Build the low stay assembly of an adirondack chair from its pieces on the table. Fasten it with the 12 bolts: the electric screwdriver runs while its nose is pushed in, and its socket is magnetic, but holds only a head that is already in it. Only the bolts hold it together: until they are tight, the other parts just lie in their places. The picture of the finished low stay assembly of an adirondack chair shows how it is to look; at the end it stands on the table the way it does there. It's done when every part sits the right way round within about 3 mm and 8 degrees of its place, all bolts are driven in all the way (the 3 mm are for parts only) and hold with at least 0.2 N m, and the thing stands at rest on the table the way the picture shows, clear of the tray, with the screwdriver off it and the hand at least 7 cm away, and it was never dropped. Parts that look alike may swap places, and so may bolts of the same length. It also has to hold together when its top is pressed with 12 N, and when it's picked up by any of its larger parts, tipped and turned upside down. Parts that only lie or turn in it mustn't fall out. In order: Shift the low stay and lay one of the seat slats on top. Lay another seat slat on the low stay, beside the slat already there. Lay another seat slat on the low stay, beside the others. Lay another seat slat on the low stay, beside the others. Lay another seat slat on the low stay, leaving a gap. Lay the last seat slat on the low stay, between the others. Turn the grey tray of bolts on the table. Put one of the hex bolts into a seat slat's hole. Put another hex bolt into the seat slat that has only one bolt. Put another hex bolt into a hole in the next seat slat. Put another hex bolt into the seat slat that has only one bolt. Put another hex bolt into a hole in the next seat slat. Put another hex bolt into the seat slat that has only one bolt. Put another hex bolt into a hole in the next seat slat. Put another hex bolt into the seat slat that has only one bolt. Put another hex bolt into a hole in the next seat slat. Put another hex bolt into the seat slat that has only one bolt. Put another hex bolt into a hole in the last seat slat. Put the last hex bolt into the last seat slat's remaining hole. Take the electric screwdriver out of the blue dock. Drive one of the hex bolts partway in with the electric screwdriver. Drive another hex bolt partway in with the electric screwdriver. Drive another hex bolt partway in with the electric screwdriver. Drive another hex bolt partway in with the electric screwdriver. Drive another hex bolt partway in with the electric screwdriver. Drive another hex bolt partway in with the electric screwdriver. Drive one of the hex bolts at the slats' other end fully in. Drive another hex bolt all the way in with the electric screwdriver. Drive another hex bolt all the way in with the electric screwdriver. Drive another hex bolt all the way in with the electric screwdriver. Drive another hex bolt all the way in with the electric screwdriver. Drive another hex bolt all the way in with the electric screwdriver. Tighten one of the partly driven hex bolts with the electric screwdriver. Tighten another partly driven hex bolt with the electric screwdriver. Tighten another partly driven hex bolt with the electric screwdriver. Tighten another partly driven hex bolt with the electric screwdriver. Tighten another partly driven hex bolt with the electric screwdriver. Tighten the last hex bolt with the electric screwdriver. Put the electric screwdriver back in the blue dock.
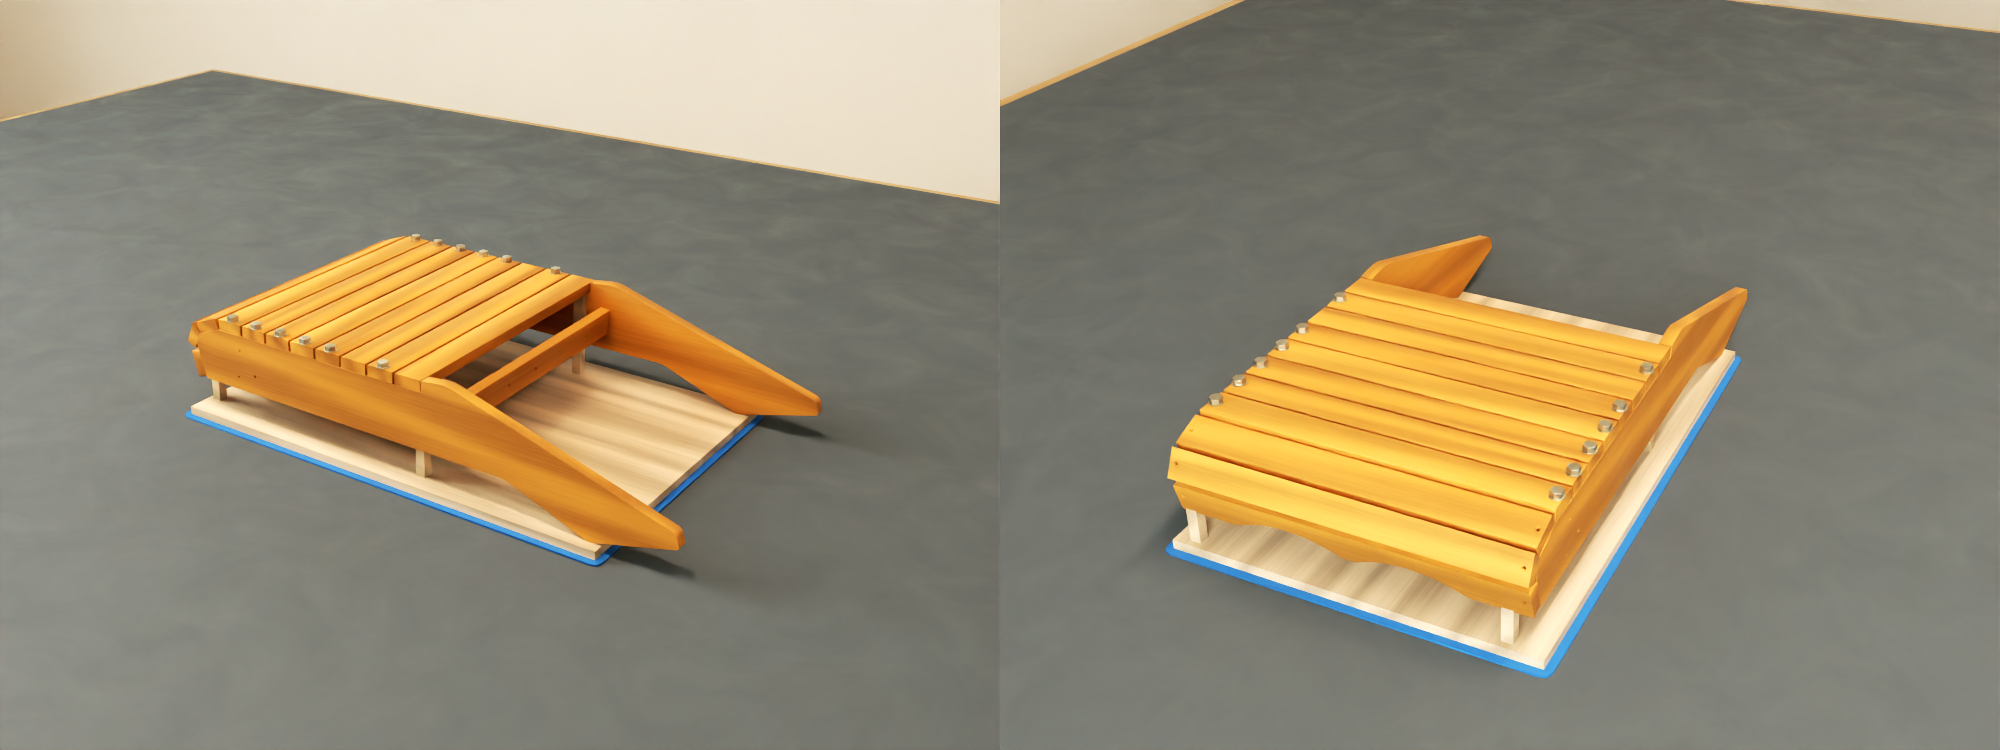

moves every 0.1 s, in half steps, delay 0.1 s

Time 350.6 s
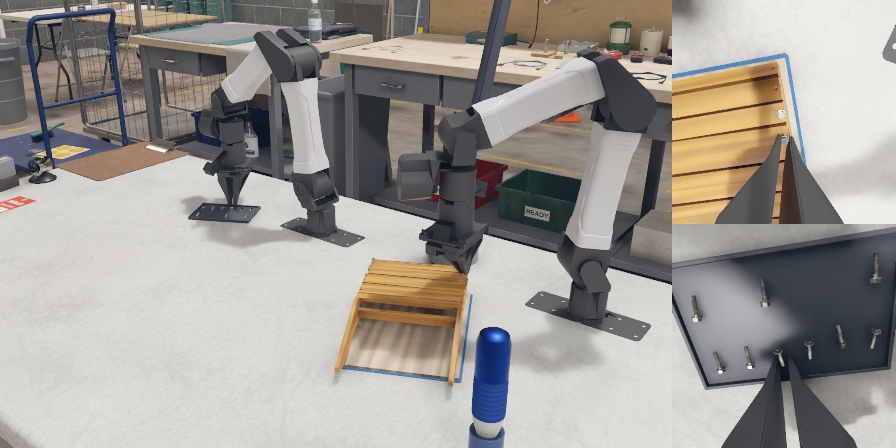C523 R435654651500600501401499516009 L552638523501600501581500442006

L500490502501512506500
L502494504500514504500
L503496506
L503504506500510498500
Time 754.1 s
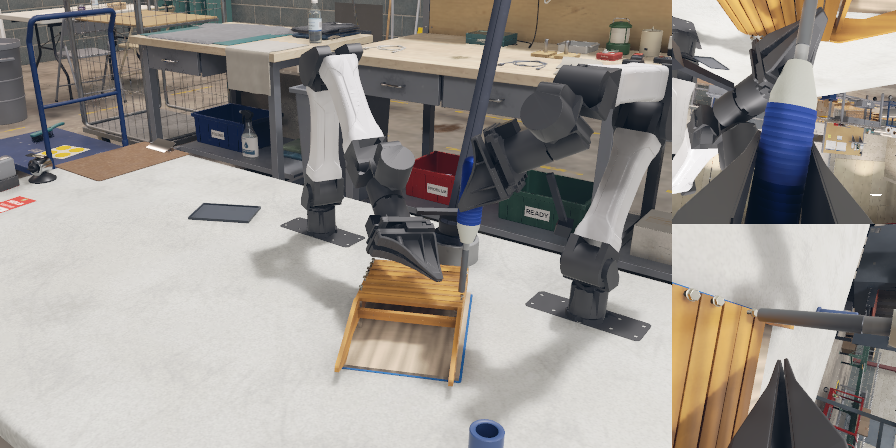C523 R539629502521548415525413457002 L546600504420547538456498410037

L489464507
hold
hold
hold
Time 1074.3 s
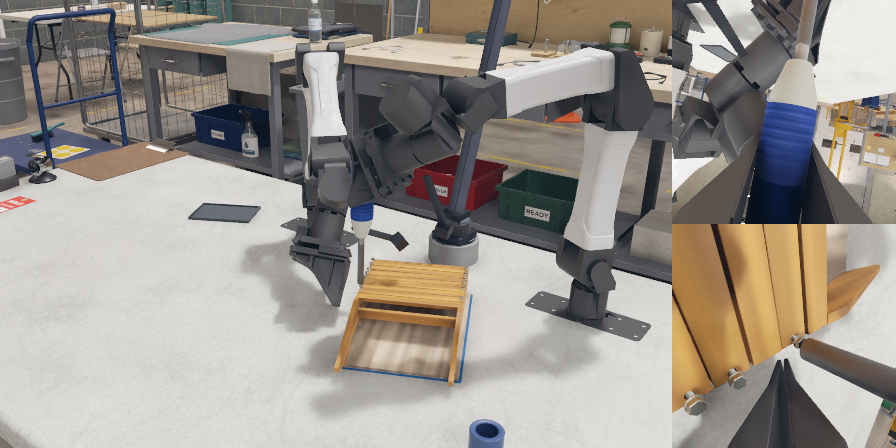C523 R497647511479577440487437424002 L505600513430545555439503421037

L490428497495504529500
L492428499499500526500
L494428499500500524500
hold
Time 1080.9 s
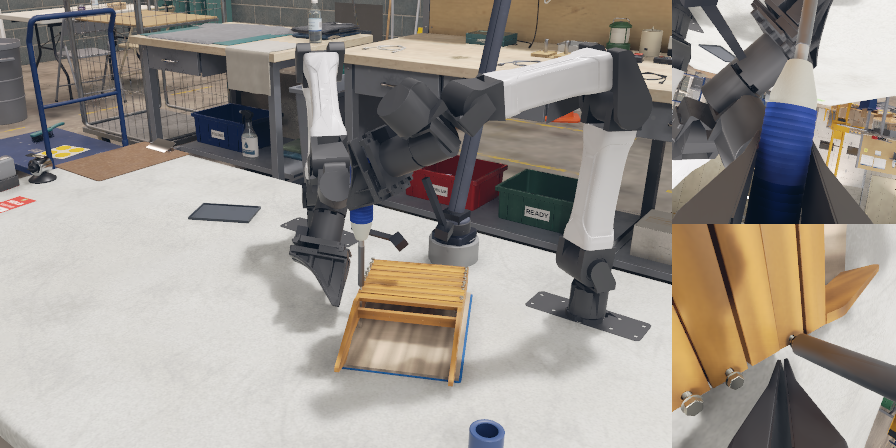C523 R497647511479577440487436424002 L505601513431546555440505420037

hold
hold
hold
hold
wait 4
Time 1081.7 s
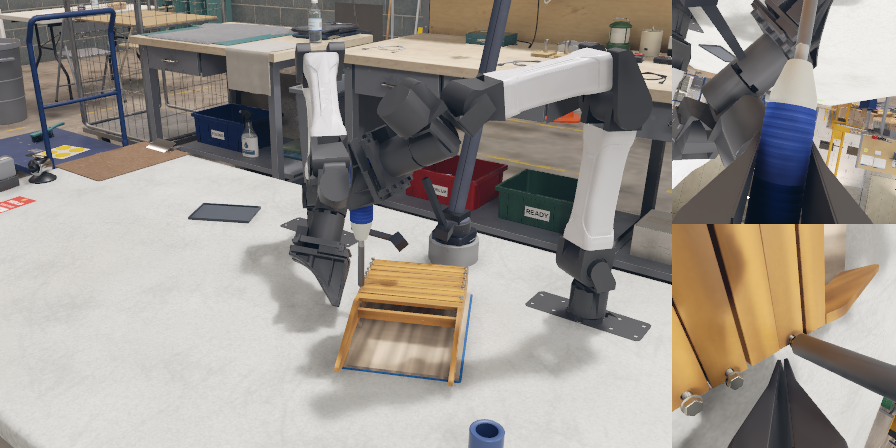C523 R497647511478577440487436424002 L505601513431546555440505420037

hold
hold
hold
hold
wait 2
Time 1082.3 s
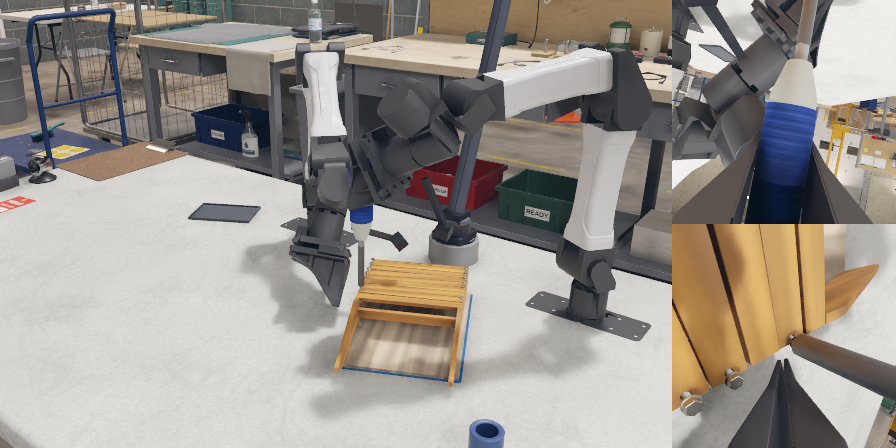C523 R496647511478577440487436424002 L505601513431546555440505420037

hold
L482470500
L483476496497502512500
L483480492
L485480487495502513500
L484480486
L484480486493502513500
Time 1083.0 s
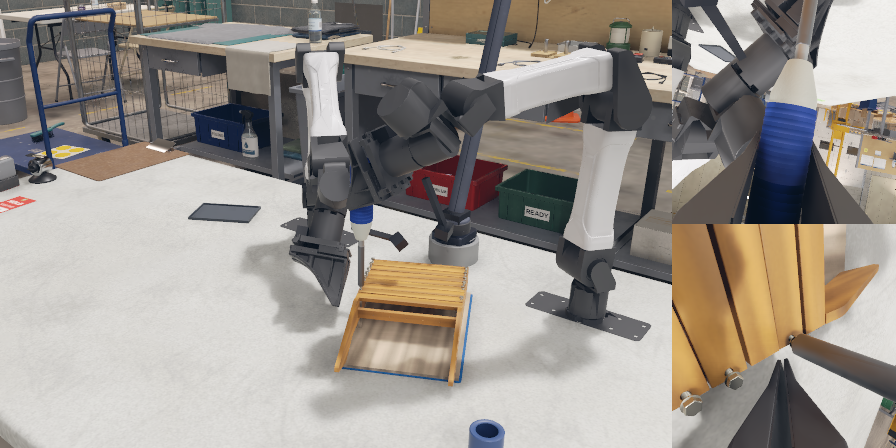C523 R496647511478577440487436424002 L505601512430546555440505420037

hold
hold
L482480486493502515500
hold
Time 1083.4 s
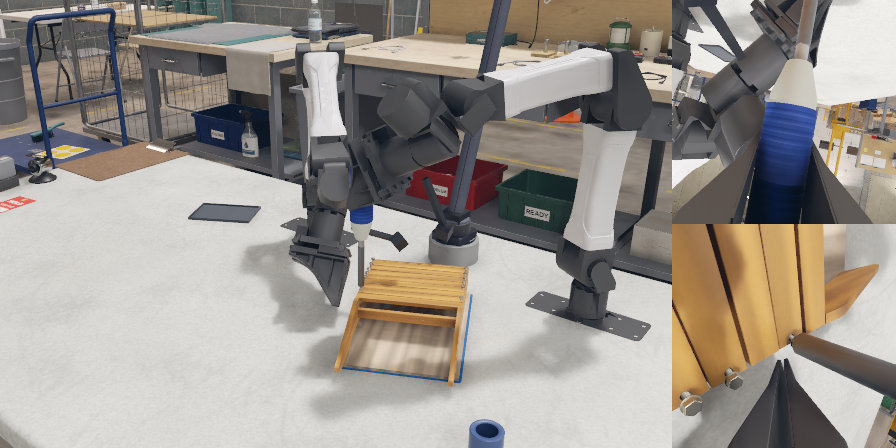C523 R496647511478577440487436424002 L505601512430546555440505420037

hold
hold
L483480490
L483480496495502513500
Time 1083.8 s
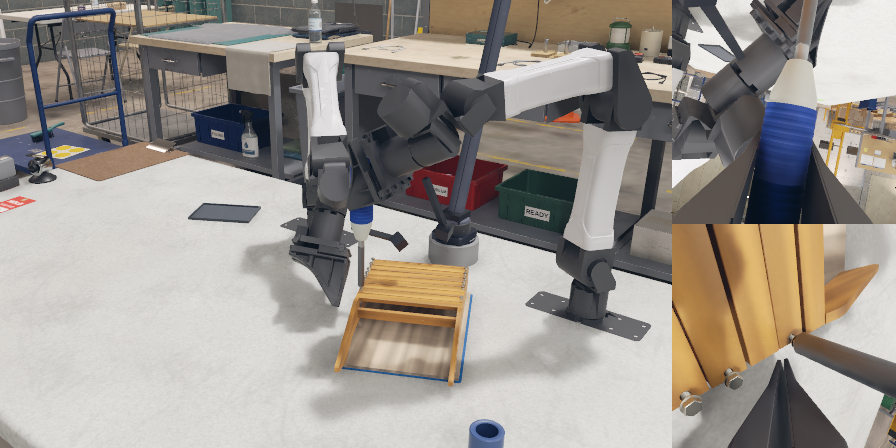C523 R496647511478577440487436424002 L505601512430546555440505420037

L484480498
hold
hold
hold
hold
L483480496
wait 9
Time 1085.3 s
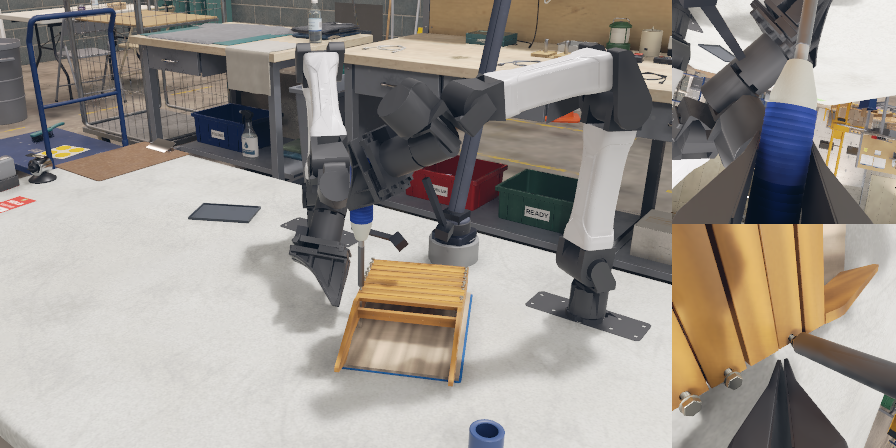C523 R496647511478577439487436424002 L505601512430546555440505420037

hold
hold
hold
hold
hold
hold
L483480496497502512500
L483480496497502510500
hold
L483480496495504513500
hold
L483482494
L483482494493504515500
hold
hold
L483480494
hold
hold
L483480496
L484480498495504513500
hold
hold
L484480498
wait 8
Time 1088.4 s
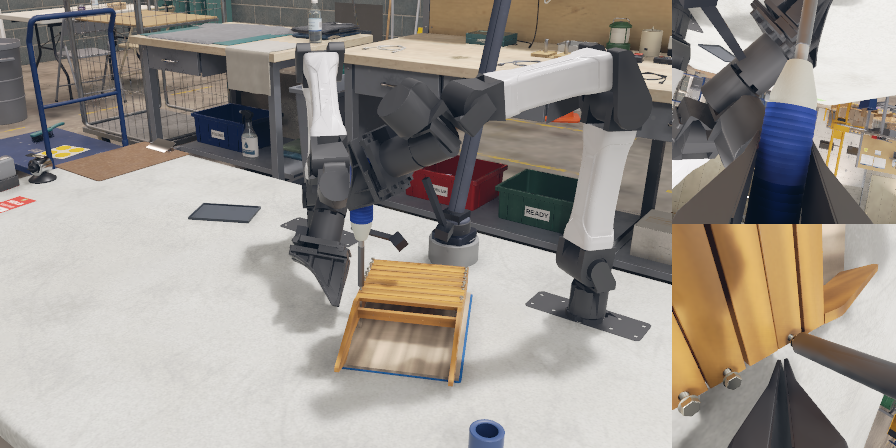C523 R496647511478577439487436424002 L505601512431546555440505420037

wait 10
L486480497497502510500
L483480496
L483480496495502513500
L483480494
L483480494493504513500
L483480492493504515500
hold
hold
L481480492491504515500
hold
hold
hold
L483480496493504513500
L483480496495502513500
hold
hold
hold
hold
hold
hold
hold
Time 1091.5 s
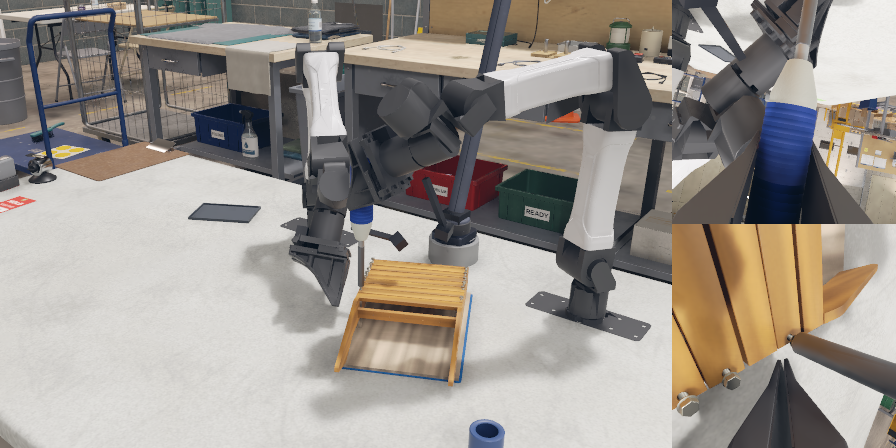C523 R496646511478577439487436424002 L505601512430546555440505420037

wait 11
L483478496
L490454499494504521500
L496428502495504529500
L498420504493506531500
L497418506
L495420513
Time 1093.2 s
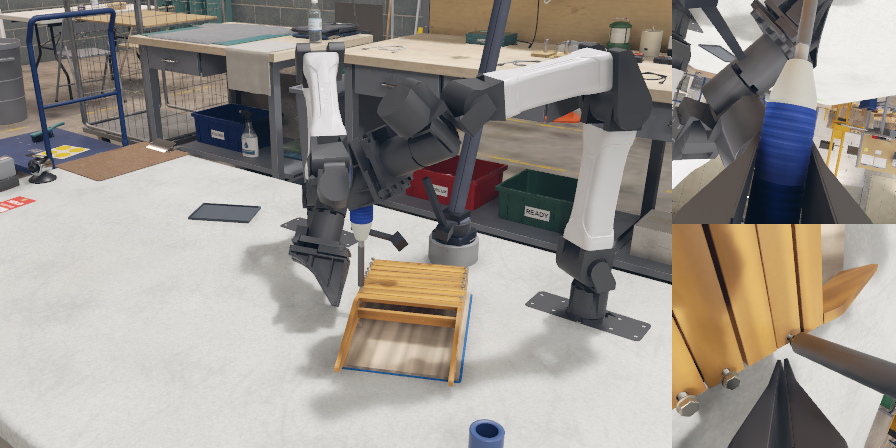C523 R496646511478577439487436424002 L505601512430546555440505420037

L494428517495508529500
hold
L491436513
hold
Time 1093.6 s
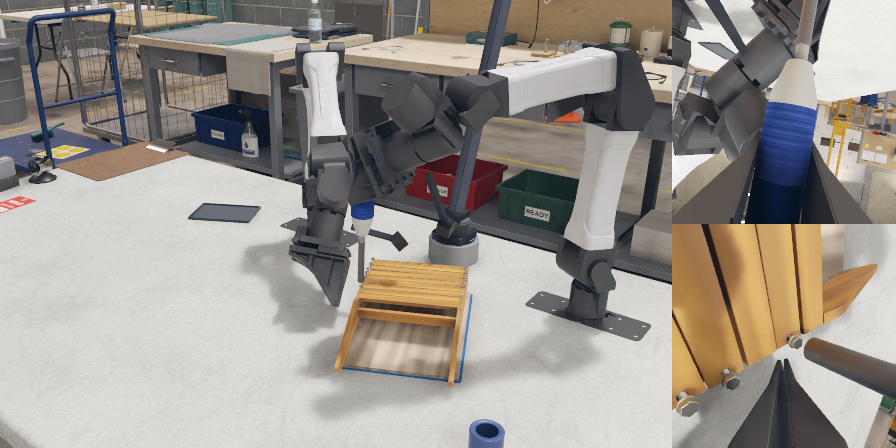C523 R496646511478577439487436424002 L505599513430545555439503420037

hold
L489438511
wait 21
L485442510495508527500
L485446508493510527500
hold
L485446508494508525500
L487446509498506522500
L487446511502504520500
hold
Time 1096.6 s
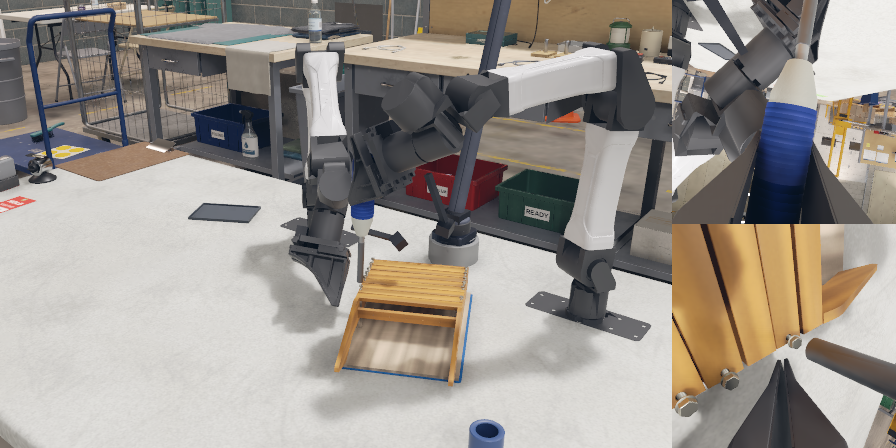C523 R496646511478577439487436424002 L505599513430545555439502421037

hold
hold
hold
hold
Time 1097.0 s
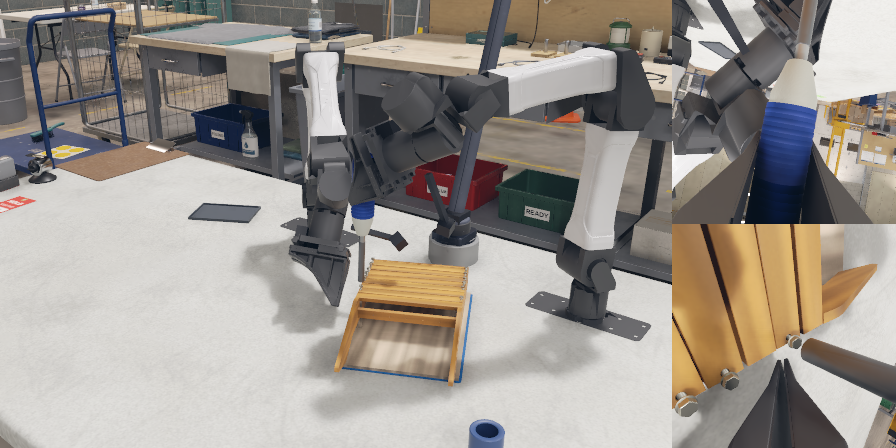C523 R496646511478577439487436424002 L505599513430545555440504420037

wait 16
L485448508498506520500
L482456504
L480464500500504516500
L478470498
L478476498499504514500
L476480498499504512500
L476480500499504512500
hold
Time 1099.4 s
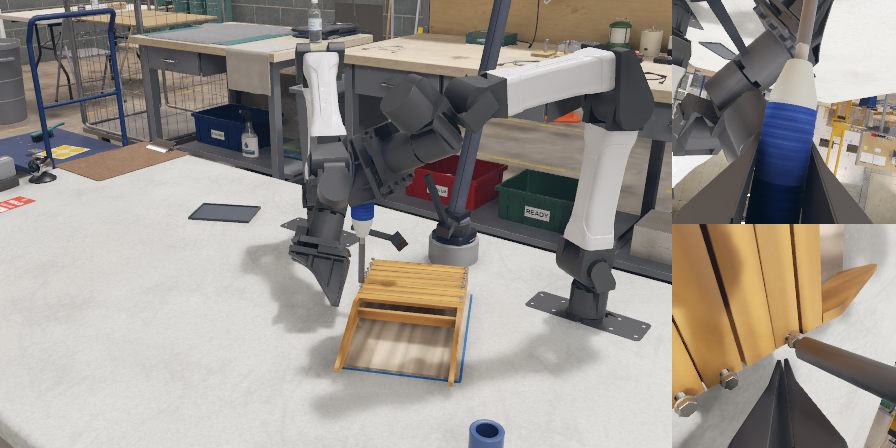C523 R496646511478576439487436424002 L505600512430545555440505420037

hold
hold
hold
hold
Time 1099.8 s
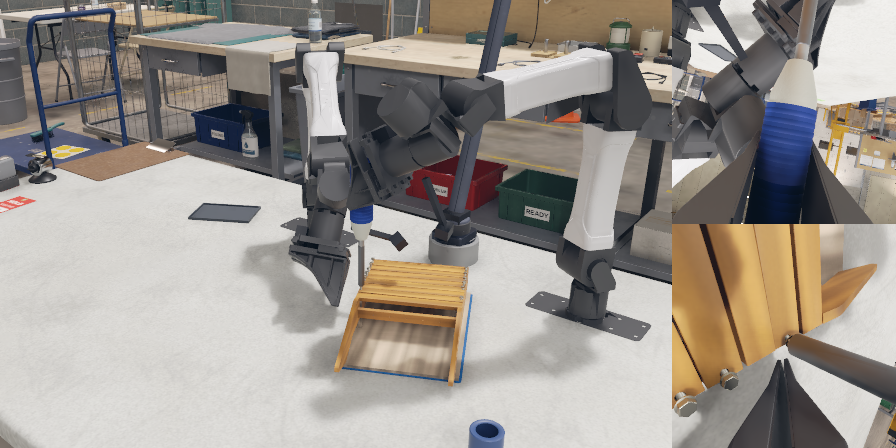C523 R496646511478576439487436424002 L505601513431546556440506420037

hold
hold
hold
hold
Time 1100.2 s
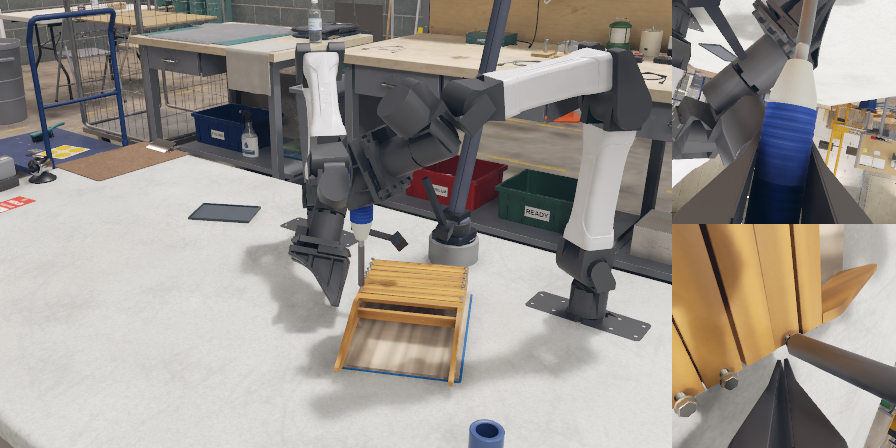C523 R496646511478576439487436424002 L505601513431546556440506420037

hold
hold
hold
hold
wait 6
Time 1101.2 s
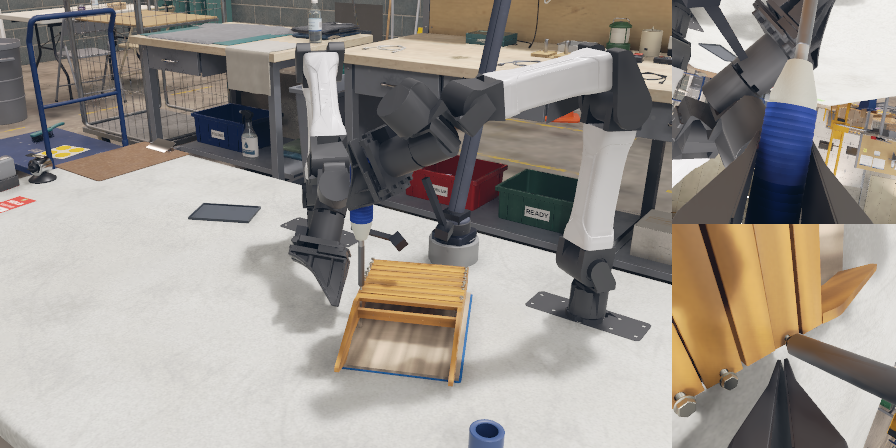C523 R496646511478576439487436424002 L505601513431546556440506420037

hold
hold
L482470498
L481476496497502512500
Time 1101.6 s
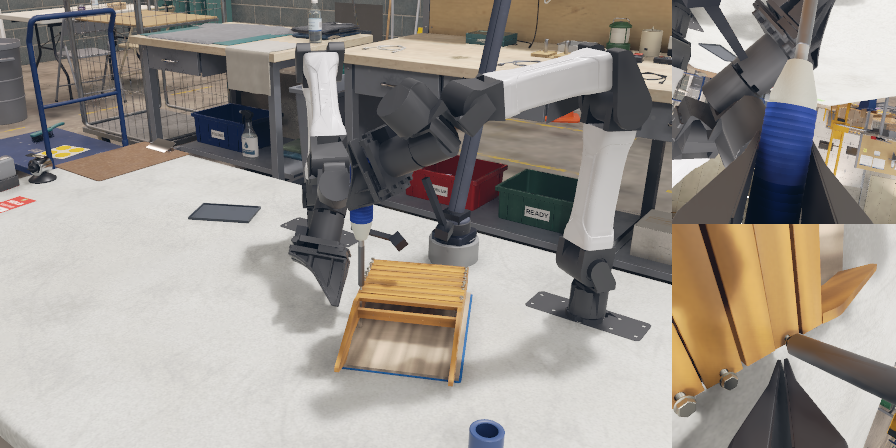C523 R496646511478576439487436424002 L505601512431546555440506420037

L481480492495502513500
L483480488
L482480486493502515500
L482478486
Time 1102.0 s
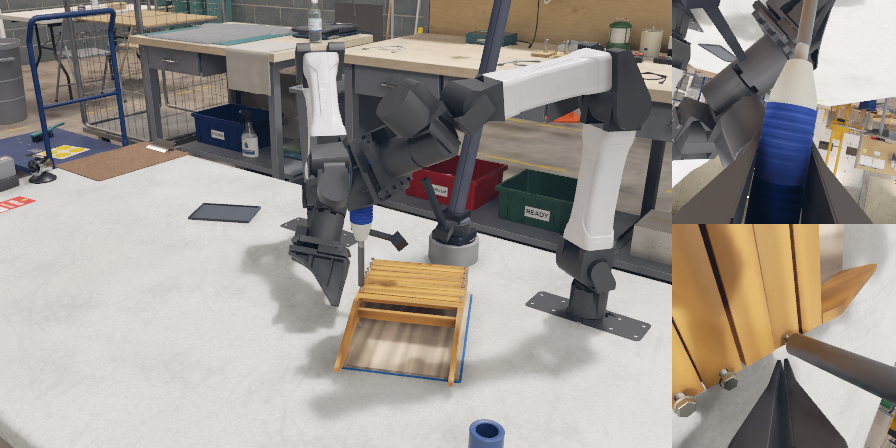C523 R496646511478576439487436424002 L504602512430546555440506420037

L482478486493502515500
hold
L482478486493502515500
hold
L482478486491502515500
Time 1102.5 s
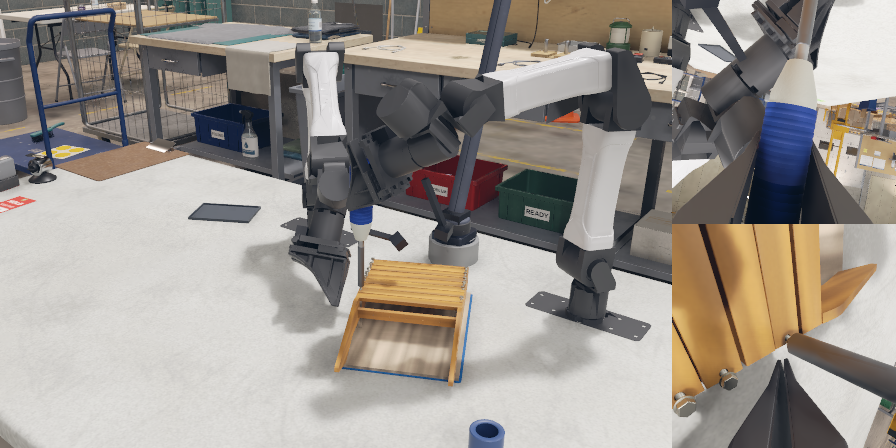C523 R496646511478576439487436424002 L504602512430546555440506420037

hold
L483478488493502515500
L481476496495502513500
L482476500497502512500
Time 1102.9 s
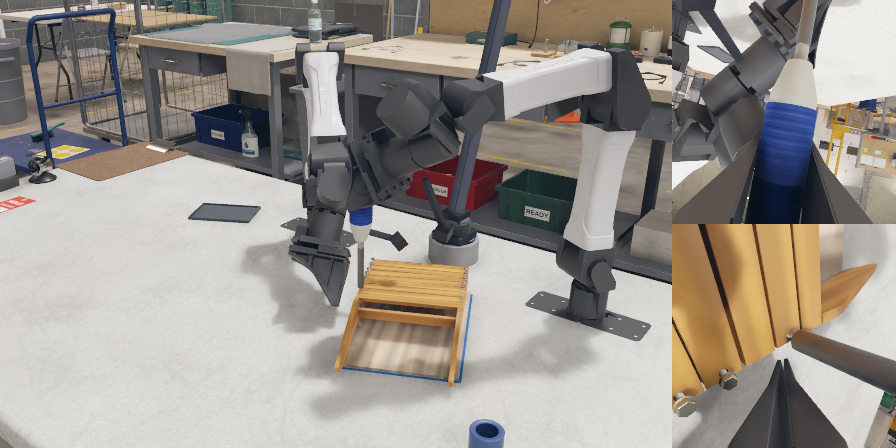C523 R496646511478576439487436424002 L504602512430546555440505420037

hold
L482476500
hold
hold
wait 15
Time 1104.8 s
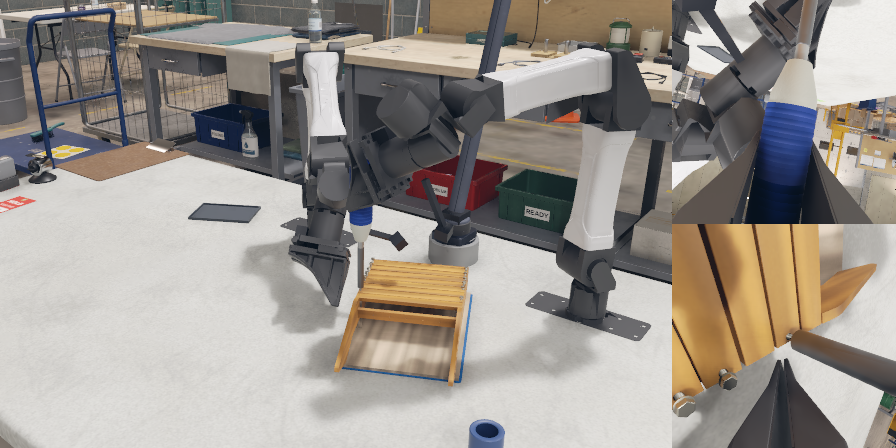C523 R496646511478576439487436424002 L504602512431546555440505420037

hold
hold
hold
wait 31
L484476498497502512500
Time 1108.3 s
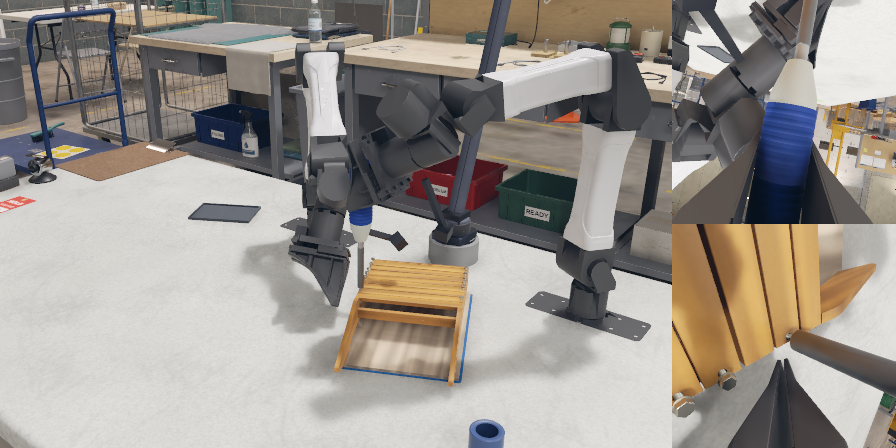C523 R496646511478576439487436424002 L504602512431546555440505420037

L484480500499502510500
L486482501
L486482505499506510500
L487482509
hold
hold
L487482509499506510500
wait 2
L487482511
hold
L487482509
L488482505499504510500
L488482501
hold
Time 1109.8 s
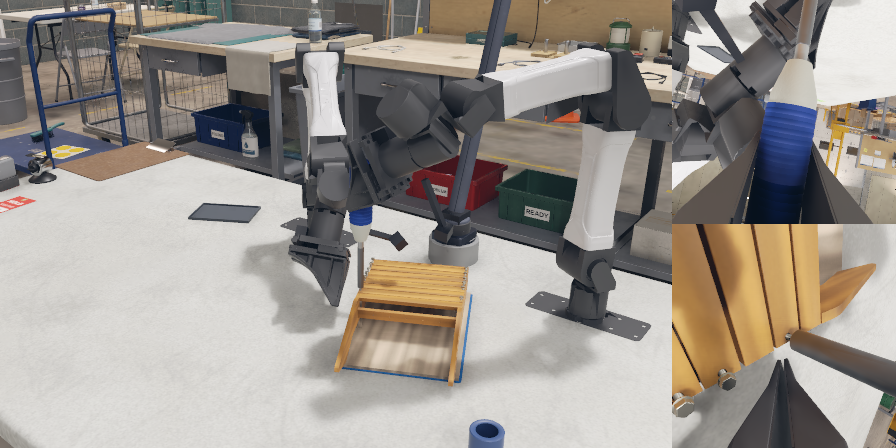C523 R496646511478576439487436424002 L504602512431546555440505420037

hold
L488482501
hold
L488482501501504510500
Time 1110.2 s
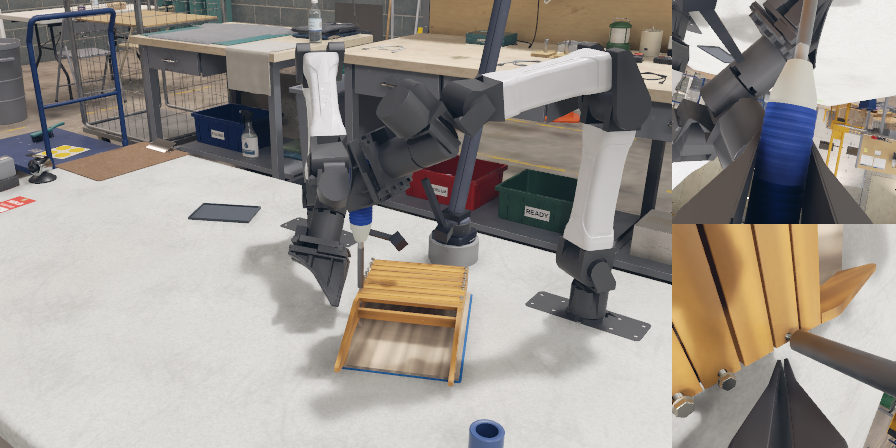C523 R496646511478576439487436424002 L504602512431546555440505420037

hold
hold
hold
hold
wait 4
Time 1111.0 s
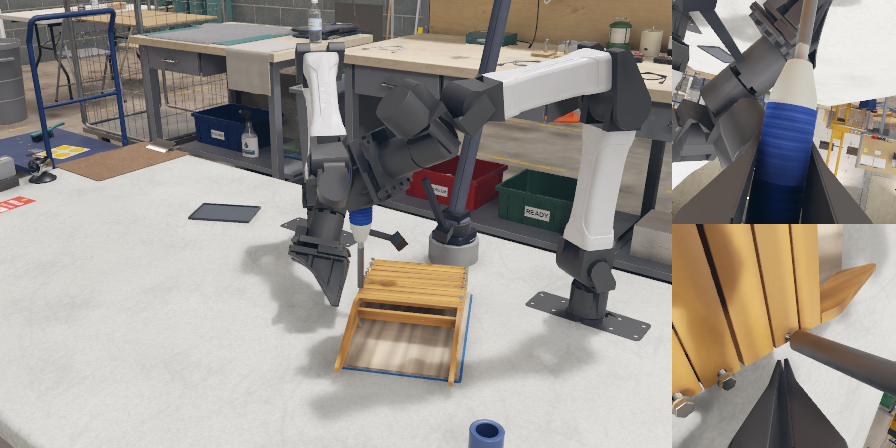C523 R496646511478576439487436424002 L504602512431546555440505420037

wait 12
L490488503501502506500
L498502500500500500500
L504516496499498492500
L505532493501496486500
L507542493500496482500
L509550493502496480500
L509554493502496478500
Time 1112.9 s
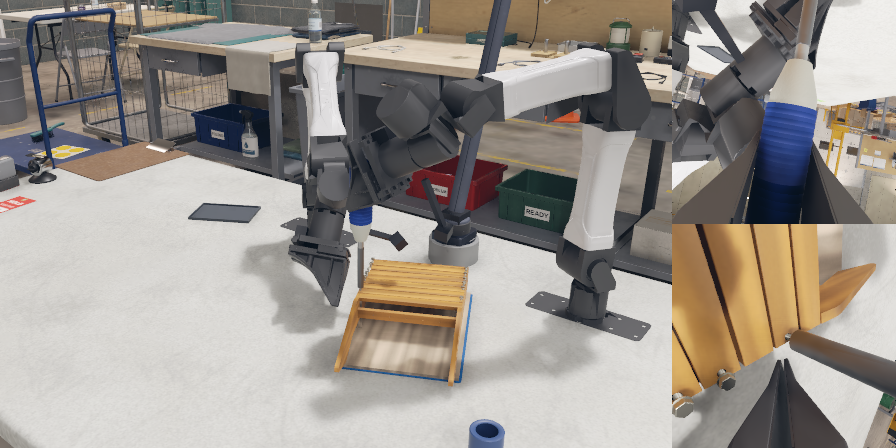C523 R496646511478576439487436424002 L504602512431547555440505420037

L511558493502494476500
L514558495
L514558495
L513558493502494476500
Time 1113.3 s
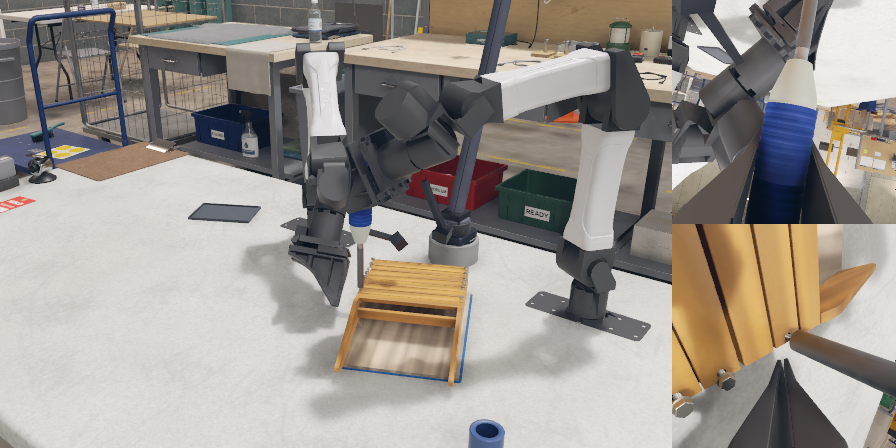C523 R496646511478576439487436424002 L504603512431547555440506420037

hold
hold
L513558493
hold
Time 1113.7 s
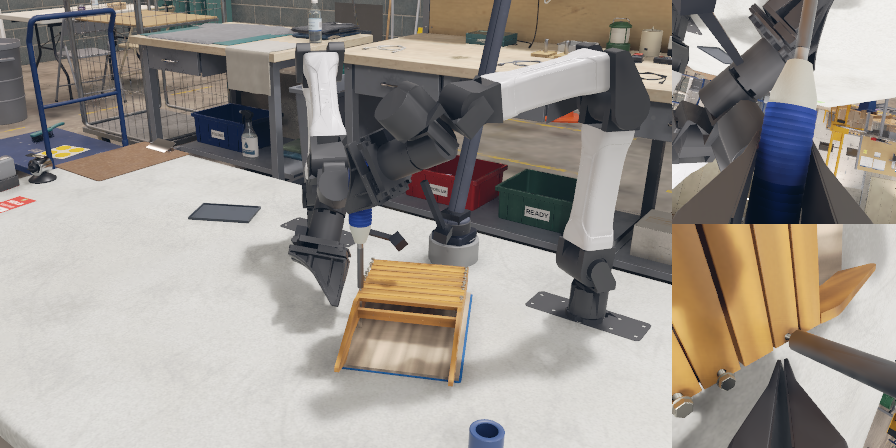C523 R496646511478576439487436424002 L504603512431547555440506420037

L513558493
hold
L513558493
hold
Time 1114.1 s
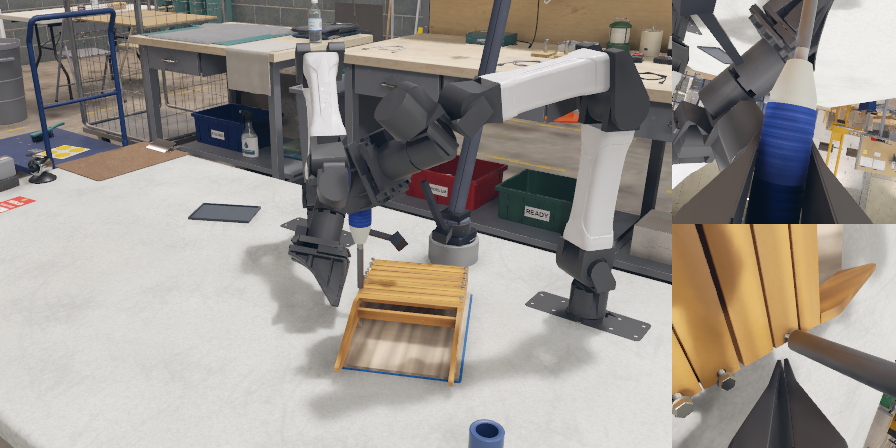C523 R496646511478576439487436424002 L504603512431547555440506420037

L513558493
L513560493
hold
hold
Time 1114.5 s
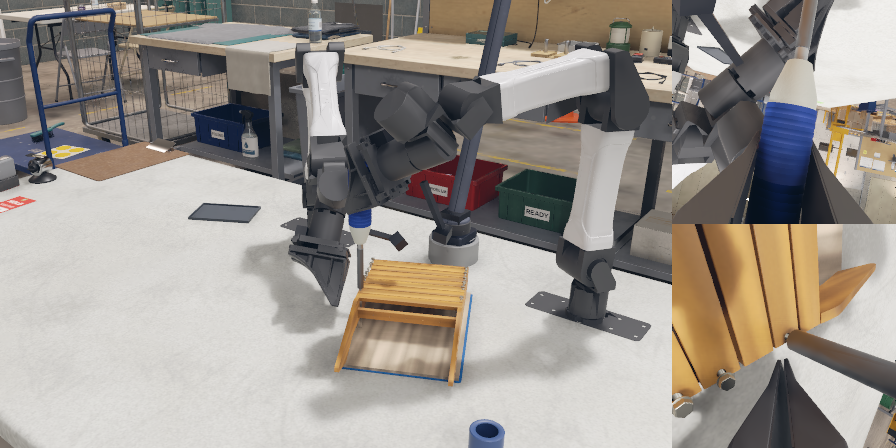C523 R496646511478576439487436424002 L504603512431547555440506420037

hold
hold
hold
hold
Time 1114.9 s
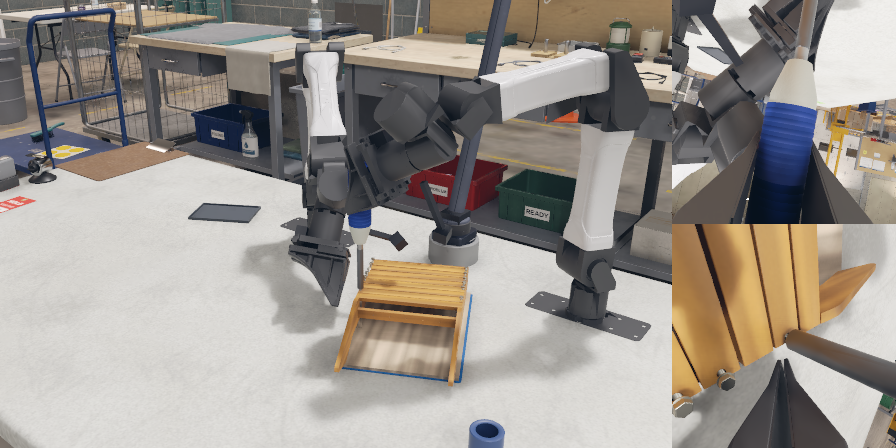C523 R496646511478576439487436424002 L504603512431547555440506420037

L514560495502496476500
hold
hold
hold
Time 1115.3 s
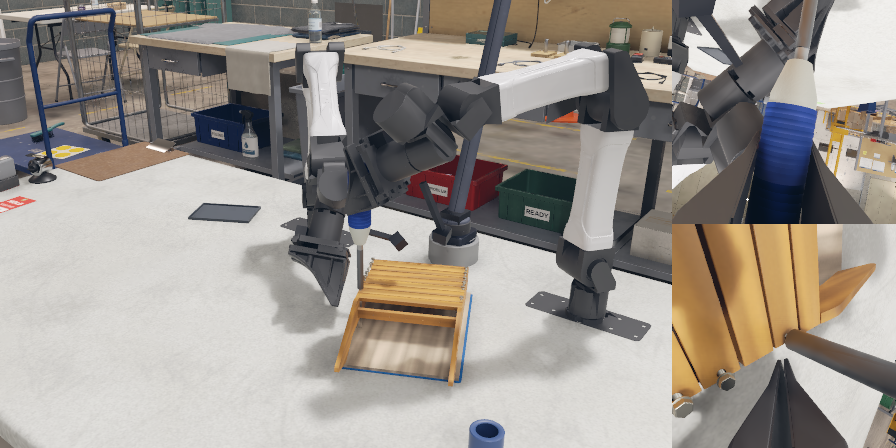C523 R496646511478576439487436424002 L504604512431548555440506420037

hold
L513558493
hold
hold
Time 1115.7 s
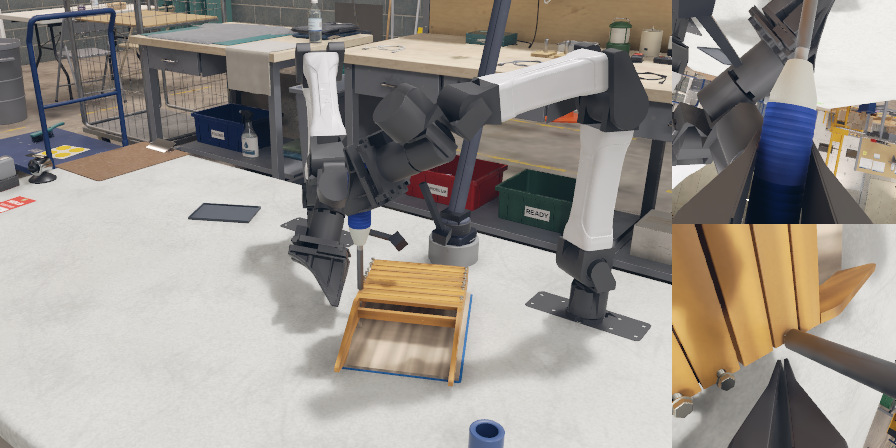C523 R496646511478576439487436424002 L504604512431548555440507420037

L515558492
hold
hold
hold
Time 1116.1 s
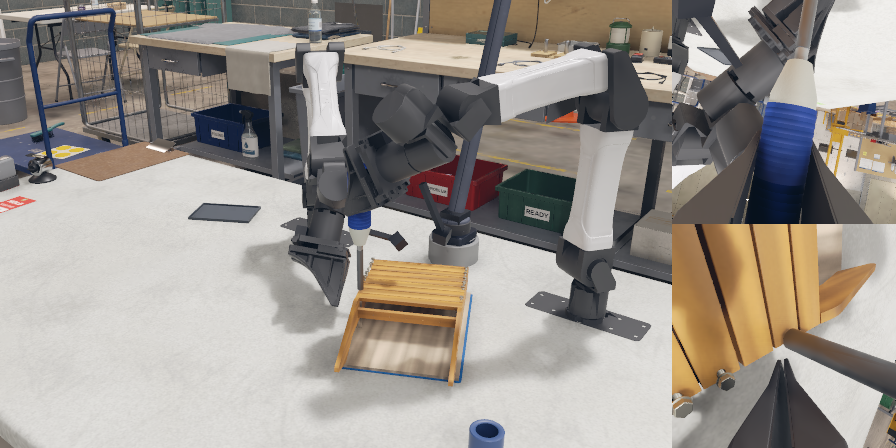C523 R496646511478576439487436424002 L504604511431548555440507420037

L513558493
hold
hold
hold
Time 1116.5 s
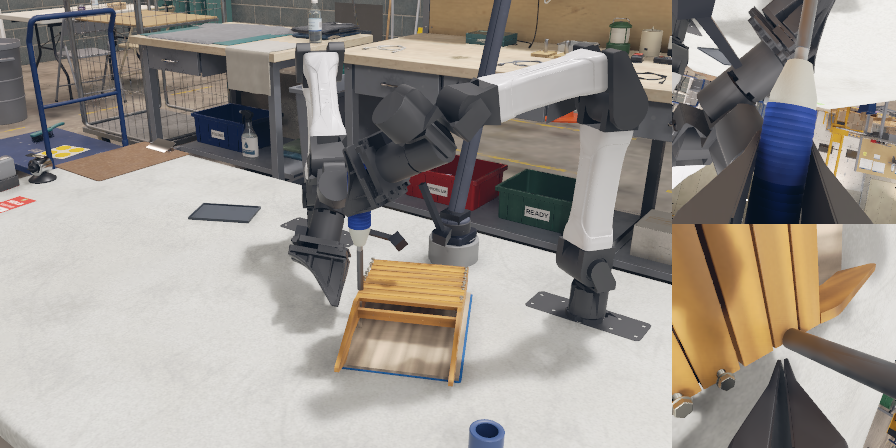C523 R496646511478576439487436424002 L504604511432548555440507420037

hold
hold
L513558493
hold
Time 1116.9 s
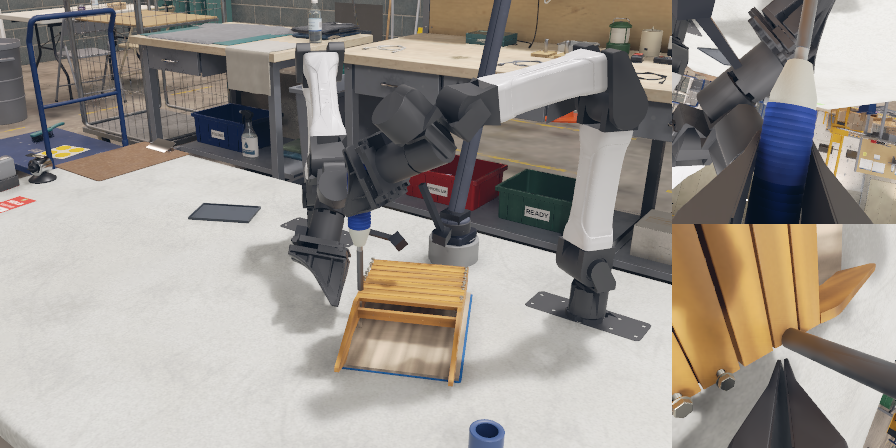C523 R496646511478576439487436424002 L504604511432548555440507420037

hold
L513558493
hold
hold
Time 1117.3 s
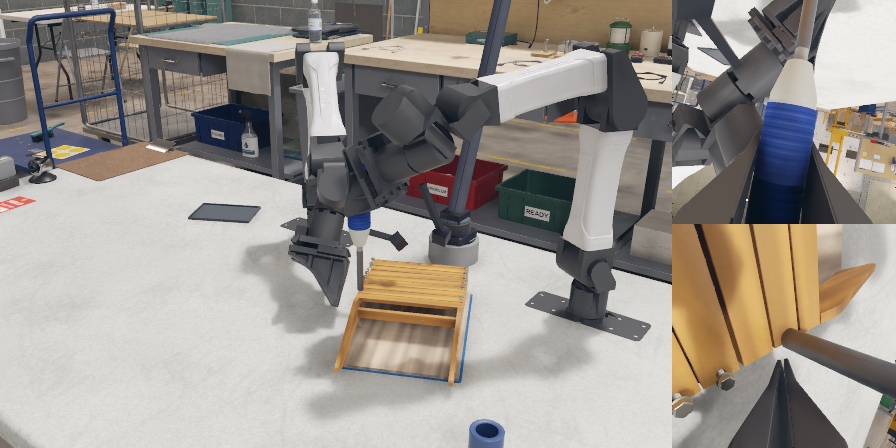C523 R496646511478576439487436424002 L504604511432548555440507420037

hold
hold
hold
hold
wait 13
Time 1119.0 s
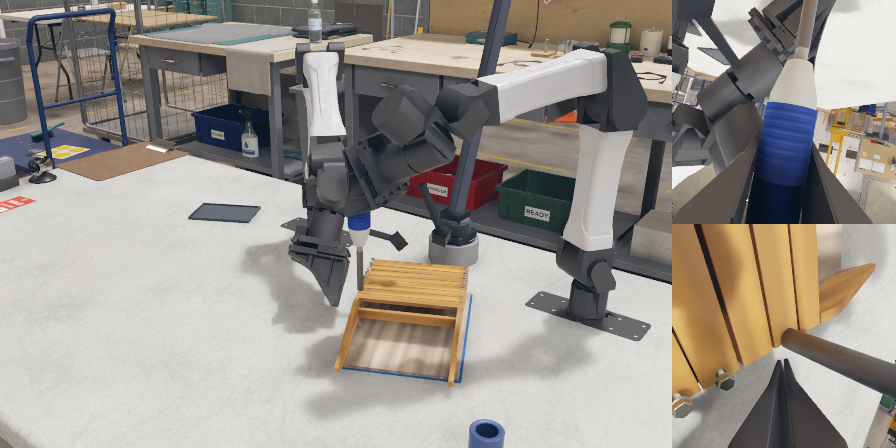C523 R496646511478576439487436424002 L504604511432548555440507420037

hold
hold
hold
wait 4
L511544493500496482500
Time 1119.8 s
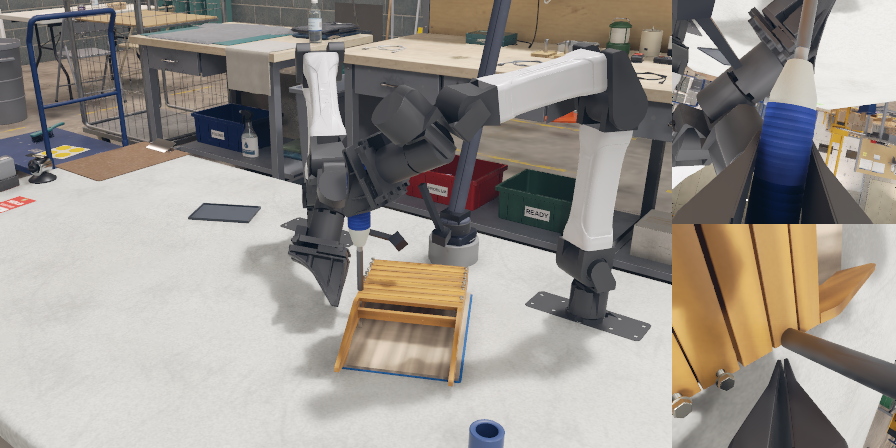C523 R496646511478576439487436424002 L504604511432548555440507420037

L506506495498498496500
L498466500497502512500
L490430505495504527500
L485402510494508537500
L481390512494510543500
L481380512493510547500
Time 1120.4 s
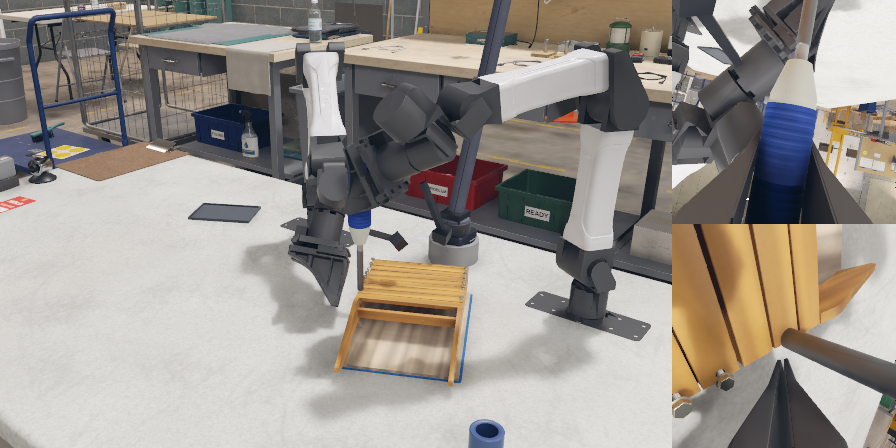C523 R496646511478576439487436424002 L504603512431547555440506420037

L481378512493510549500
L485382512493510547500
L489394509492508541500
L493406509492506537500
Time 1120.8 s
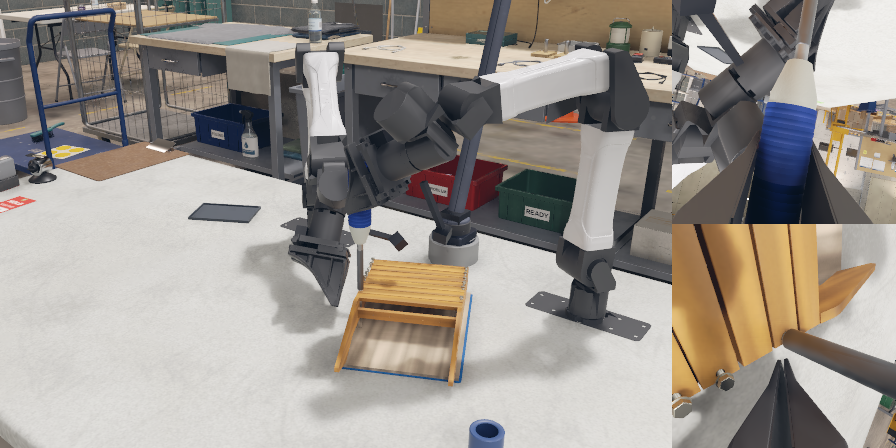C523 R496646511478576439487436424002 L504602512430546555440505420037

L501420510493506529500
L503428510494504525500
L501432508494504525500
R496498496 L502434516496506524500
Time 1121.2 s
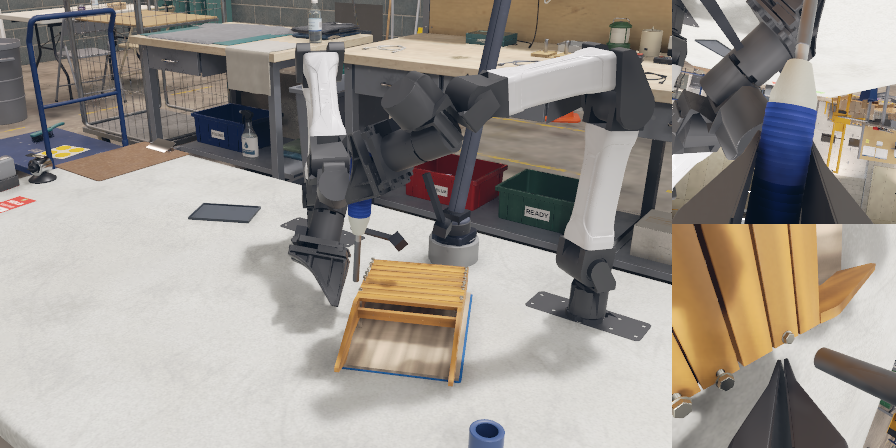C523 R496646511478576439487436424002 L504598512428543555440501420037

R500494504496502500500 L504436536498512524500
R504494516 L503438554502518524500
R503496528500502500500 L507438566502522524500
R504500538 L507438568502522524500
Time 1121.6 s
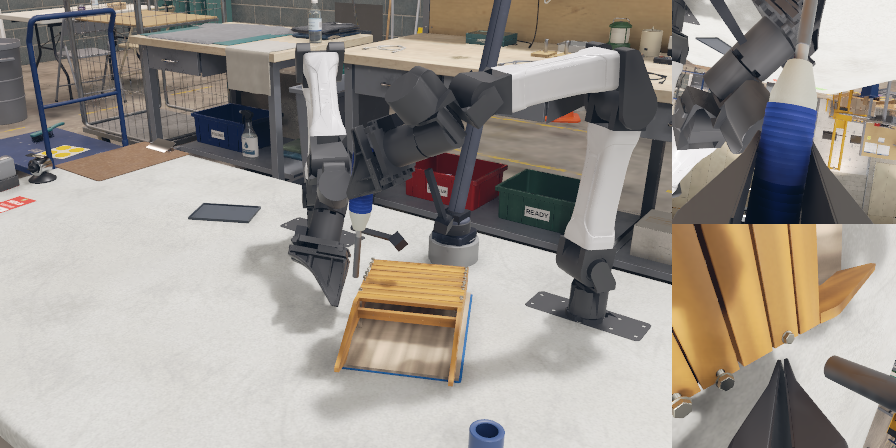C523 R497646511478576439487436424002 L505596514429542556438499421037

R506498542 L508440561502520524500
R508500541502502502500 L507452550502518520500
R508504543 L503482534499512510500
R506504542 L500504520496508504500
